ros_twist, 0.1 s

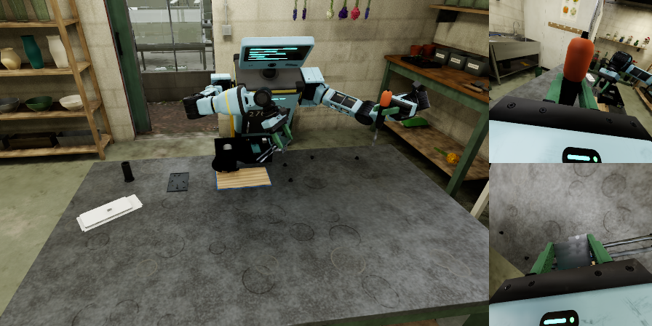R 548 0 1021, 26 43 -86, 68 -72 -16, 62. L 647 328 1185, 34 -94 0, -94 -34 0, 29. Base. Camera 1584 -285 1593, -84 9 -54, 11 99 0

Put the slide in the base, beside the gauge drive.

right_twist: {linear: {x: -0.082, y: -0.204, z: -0.021}, angular: {x: -0.32, y: 0.02, z: -1.28}}
right_gripper: {position: 0.052}
left_twist: {linear: {x: 0.000, y: 0.000, z: 0.000}, angular: {x: 0.00, y: 0.00, z: 0.00}}
left_gripper: {position: 0.000}
cmd_vel: {linear: {x: 0.000, y: 0.000}, angular: {z: 0.00}}
